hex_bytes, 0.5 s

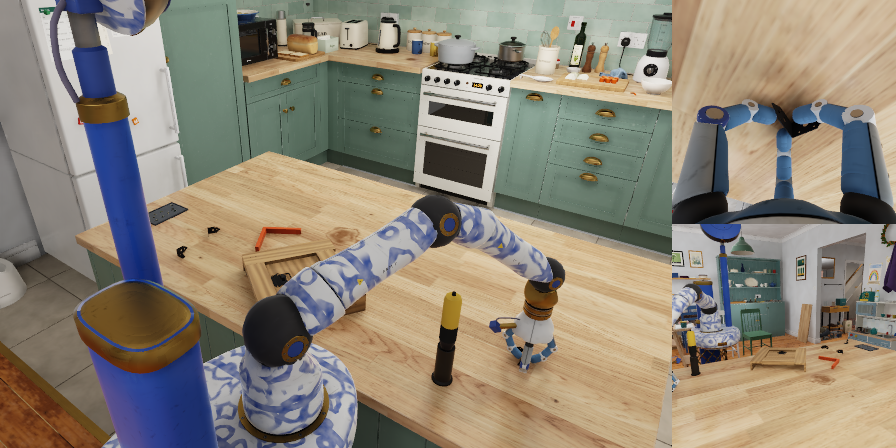R 443 861 864, 0 100 -1, 44 0 90, 21, tips 0 -18 133, 17 10 132, -16 10 132. Base. Camera 868, 0 49 87, 100 0 0

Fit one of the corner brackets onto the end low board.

800800800800800800F2B80084C8017AD7D98028537CE802800800800
